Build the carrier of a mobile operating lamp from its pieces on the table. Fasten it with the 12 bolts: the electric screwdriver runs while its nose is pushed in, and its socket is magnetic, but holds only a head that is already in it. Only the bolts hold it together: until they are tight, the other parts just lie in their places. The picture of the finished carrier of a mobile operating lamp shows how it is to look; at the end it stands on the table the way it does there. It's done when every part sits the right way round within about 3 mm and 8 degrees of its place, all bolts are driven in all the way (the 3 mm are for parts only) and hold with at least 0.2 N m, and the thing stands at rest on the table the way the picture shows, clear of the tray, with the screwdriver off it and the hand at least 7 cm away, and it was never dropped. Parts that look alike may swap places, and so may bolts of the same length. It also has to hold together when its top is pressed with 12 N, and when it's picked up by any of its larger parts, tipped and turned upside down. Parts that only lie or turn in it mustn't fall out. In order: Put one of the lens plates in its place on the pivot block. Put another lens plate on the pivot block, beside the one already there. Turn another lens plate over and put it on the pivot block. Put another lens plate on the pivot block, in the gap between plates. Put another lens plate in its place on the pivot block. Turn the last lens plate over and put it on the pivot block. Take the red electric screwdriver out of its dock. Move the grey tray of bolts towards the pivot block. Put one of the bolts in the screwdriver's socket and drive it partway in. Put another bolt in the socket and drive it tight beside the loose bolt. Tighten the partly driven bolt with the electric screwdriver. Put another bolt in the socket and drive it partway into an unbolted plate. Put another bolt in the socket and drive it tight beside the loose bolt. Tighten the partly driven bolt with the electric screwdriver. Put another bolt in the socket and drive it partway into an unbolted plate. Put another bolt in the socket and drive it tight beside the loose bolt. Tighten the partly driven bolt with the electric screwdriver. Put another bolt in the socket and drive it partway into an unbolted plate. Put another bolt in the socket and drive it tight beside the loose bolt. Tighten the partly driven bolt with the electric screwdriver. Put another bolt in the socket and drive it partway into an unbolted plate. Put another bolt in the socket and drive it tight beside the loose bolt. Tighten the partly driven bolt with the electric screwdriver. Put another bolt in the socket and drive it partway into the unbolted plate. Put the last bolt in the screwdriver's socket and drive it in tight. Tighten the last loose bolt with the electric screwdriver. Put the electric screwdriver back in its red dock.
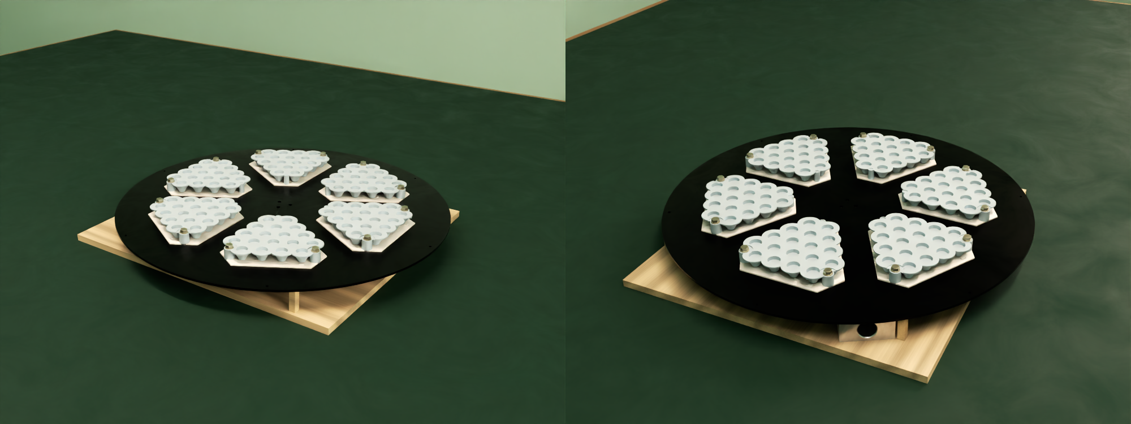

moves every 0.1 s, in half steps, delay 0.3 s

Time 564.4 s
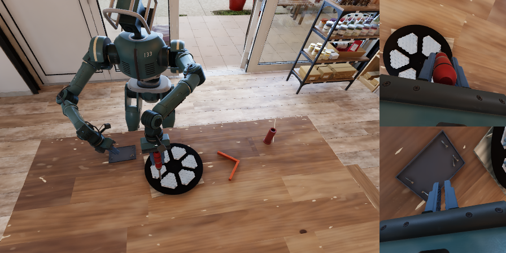C549 R409734403539592509590465475009e341688457 L472692362506597475403500477029e508633440

R480518494489470527500
R487526495494480520500
R493528495496488511500
R498522498499494504500
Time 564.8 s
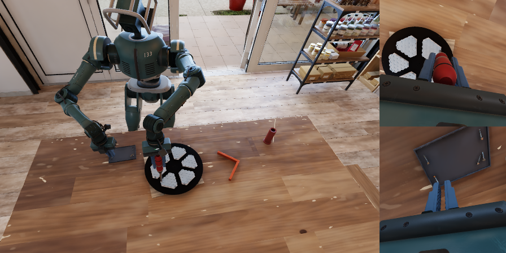C549 R402737401510599503599489510009e344683453 L473695361505597475402500478029e509635440

R498514500
R500506500
hold
hold
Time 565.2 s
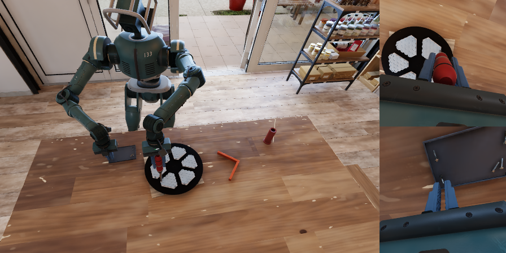C549 R400742400500600500598500521009e346683452 L473695361506597475402500478029e509635440

hold
hold
hold
hold
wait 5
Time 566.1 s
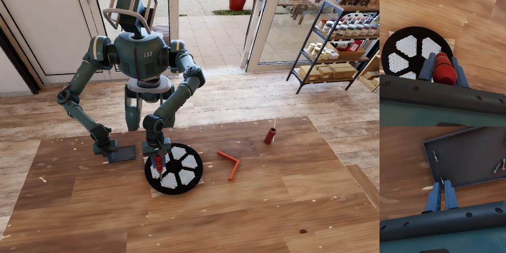C549 R400743400500600500598500521009e346684452 L473695361506597475402500478029e509635440

hold
hold
hold
hold
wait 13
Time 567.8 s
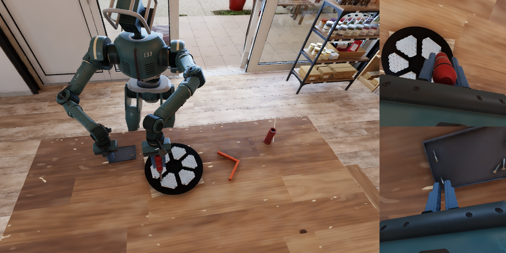C549 R400743400500600500598500521009e346684452 L473695361506597475402500478029e509635440

hold
hold
hold
hold
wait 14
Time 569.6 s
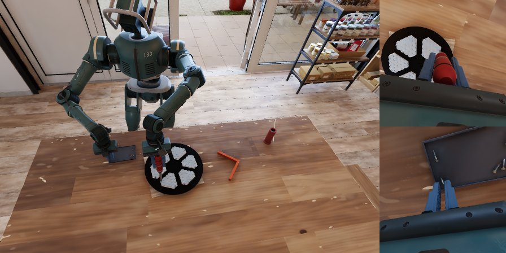C549 R400743400500600500598500521009e346684452 L473695361506597475402500478029e509635440

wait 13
L500500500
L500502498
L500504498
L500504500
hold
L498500502
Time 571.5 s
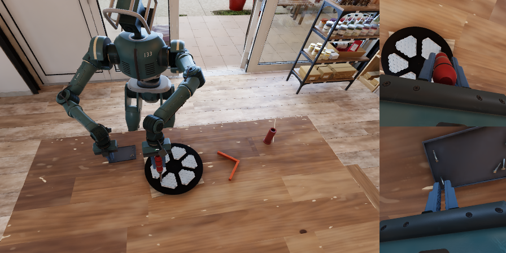C549 R400743400500600500598500521009e346684452 L473696361506597475402500478029e508635440

L498500502
L500502502
hold
L500502500
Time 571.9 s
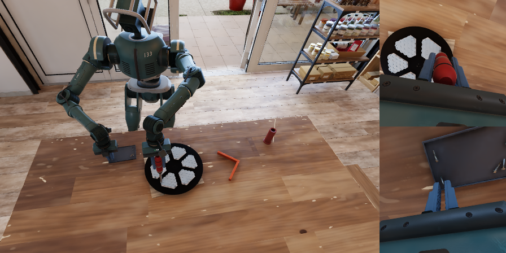C549 R400743400500600500598500521009e346684452 L472696361505597475402500478029e508635440

hold
hold
hold
hold
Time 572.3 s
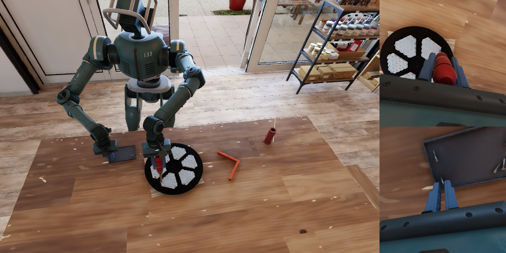C549 R400743400500600500598500521009e346684452 L473697361505597475402500478029e509635440

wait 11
R500500500500500500491
R500506500e505510503 L500502498
R500512500 L502504498
R500514500 L502506498
R502510500 L500504500
R502506500
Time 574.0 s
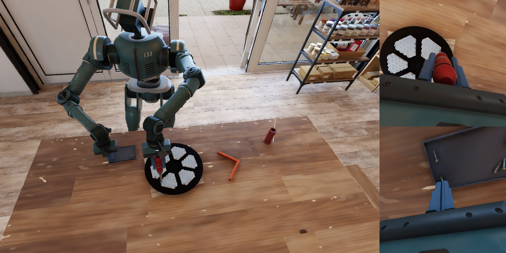C549 R400743400500600500598500521000e346684452 L473697361505597475402500478029e508636439

R502504500 L498500502
R504504501
R509504502 L500502500
R511504502
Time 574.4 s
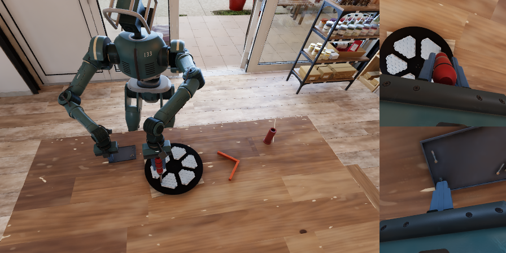C549 R400745400500600500598500521000e347685453 L473699361506597475402500478029e508636439

R509504502
R507500503
R502496502
R498488500
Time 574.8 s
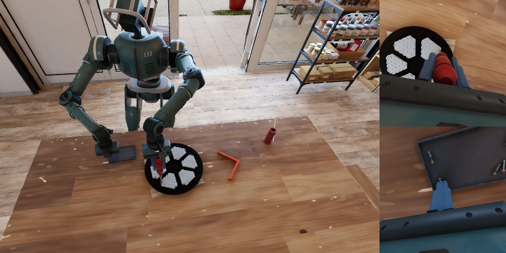C549 R402746400500600500598500521000e348686452 L473699361506597475402500478029e508636439

R496480499500500500514
R496486499500500500510
R498496498
hold
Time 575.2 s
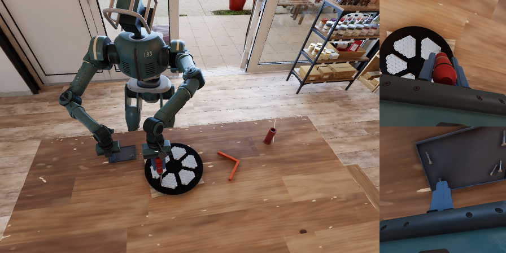C549 R403744401500600500598500521000e348685452 L473699361506597475402500478029e508636439

hold
hold
hold
hold
hold
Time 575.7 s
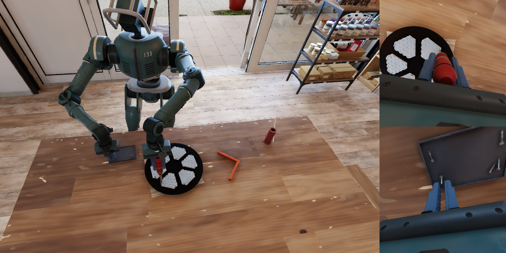C549 R402743400500600500598500521010e348684452 L473699361506597475402500478029e508636439

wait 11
R500502500 L500504500
R500504500 L500506502
R498508500 L500508502
R498512500 L500508502
R500514498 L500510500
R502514498
R500510500
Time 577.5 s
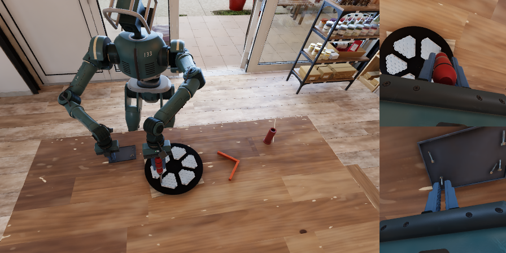C549 R402744400500600500598500521010e348685452 L473699361506596474402500478029e509636439

R500506502
R500504500
L500510500
hold
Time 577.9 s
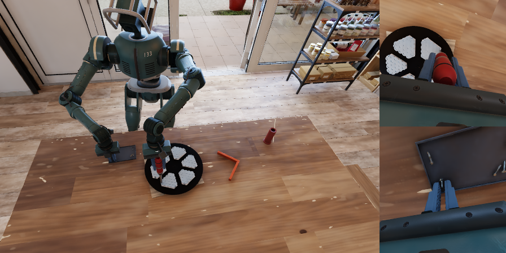C549 R402746400500600500598500521010e348686452 L473699361506596474402500478029e509636439

R500500500500500500503 L500508500
R500502500500500500503
R500502500500500500494
L498508502
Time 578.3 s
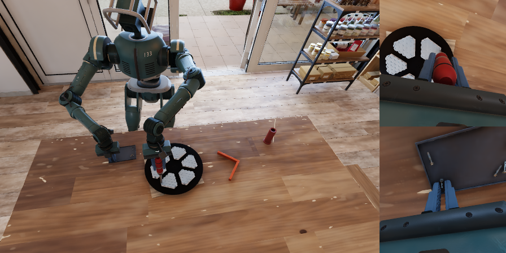C549 R402747401500600500598500521011e348686452 L473700361506596474402500478029e509637439

hold
hold
hold
hold
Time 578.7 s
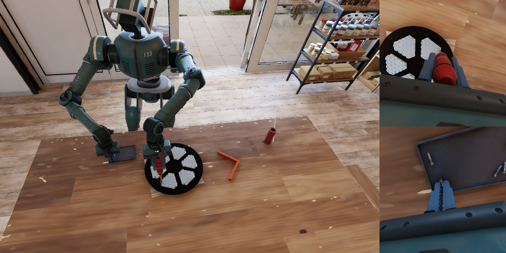C549 R402747401500600500598500521004e348686452 L473700362506596474402500478029e509637439

R500500502
R501500504
hold
R498502502
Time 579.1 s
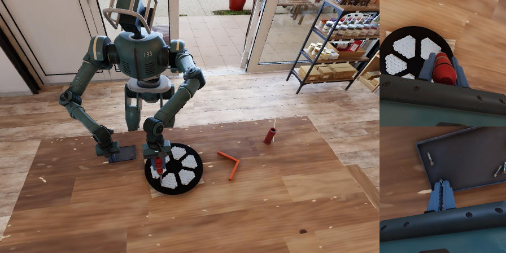C549 R402747401500600500598500521004e348686452 L473700362506596474402500478029e509636439

R498502502
hold
hold
R500500502500500500495
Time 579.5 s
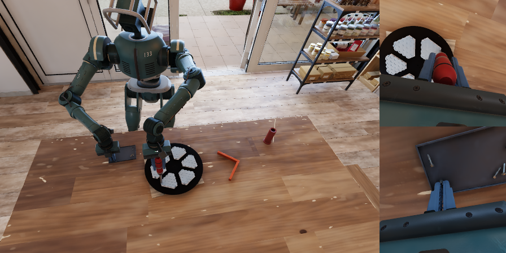C549 R402747401500600500598500521004e347686453 L473700361506596474402500478029e509636439

L500508500
hold
hold
hold
hold
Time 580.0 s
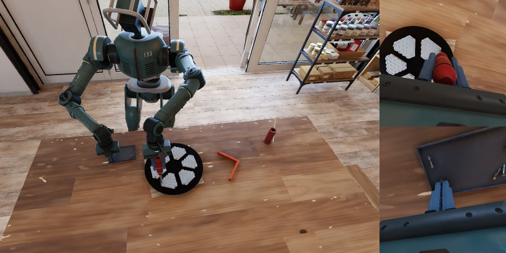C549 R402747402500600500598500521001e347686453 L473700361506596474402500478029e509637439

L498508500
hold
hold
L500508500
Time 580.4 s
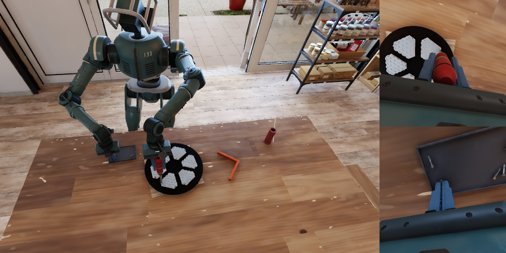C549 R402747402500600500598500521001e347686453 L473700361506596474402500478029e509637439

hold
hold
hold
hold
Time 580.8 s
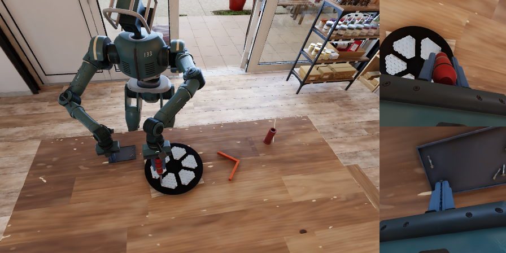C549 R402747402500600500598500521001e347686453 L473700361506596474402500478029e509637439

hold
hold
hold
hold
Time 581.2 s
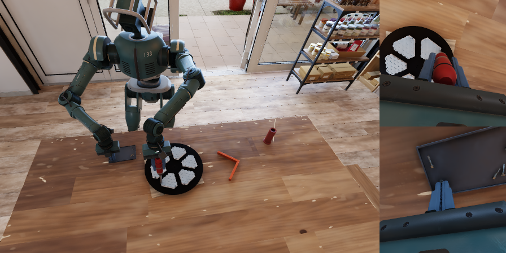C549 R402747402500600500598500521001e347686453 L473700361506596474402500478029e509637439

hold
L500504500
L498500500
L498500500500494500500
L500500500500490500500
L500498500500492502500
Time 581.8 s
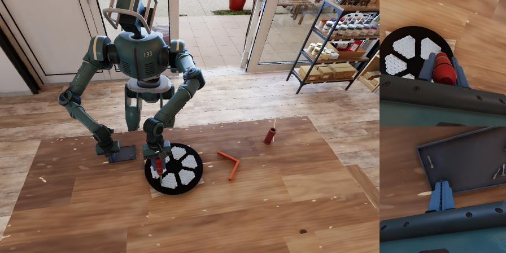C549 R402747402500600500598500521001e347686453 L473700361506596474402500478029e509637439

L500494500
L500488500
L500484500
hold
